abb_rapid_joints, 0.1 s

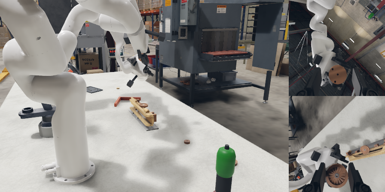R joints 48 -29 -8 148 2 20 71, 411 -29 1075, 45 48 -75, -37 -67 -65, 42. L joints 1 30 6 124 85 114 63, 409 33 1017, -35 -86 37, 69 -51 -51, 57. Camera 37 -1019 1201, 34 90 -29, 94 -35 -1
T_ROB_R: MoveAbsJ [48.2,-28.6,-8.2,147.6,1.7,19.8,70.5], vmax, fine, tool0;
T_ROB_R: g_MoveTo 41.6;
T_ROB_L: MoveAbsJ [0.9,29.6,6.3,123.7,84.8,113.7,62.8], vmax, fine, tool0;
T_ROB_L: g_MoveTo 56.5;

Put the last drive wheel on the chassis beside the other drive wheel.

T_ROB_R: MoveAbsJ [48.8,-29.0,-9.8,149.4,-1.4,20.2,63.3], vmax, fine, tool0;
T_ROB_R: g_MoveTo 36.8;
T_ROB_L: MoveAbsJ [-0.5,30.4,4.3,123.1,80.4,113.9,61.9], vmax, fine, tool0;
